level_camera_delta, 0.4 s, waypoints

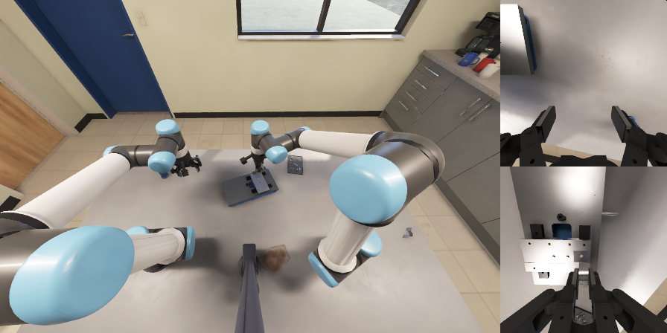R 44 738 546, 1 100 0, -36 1 93, 14. L -307 685 480, -1 100 -1, -94 -1 -34, 80. Camera 1616, 0 80 60, 100 0 0

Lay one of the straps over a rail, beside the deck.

R490508500500502501487 L500500500500500500500
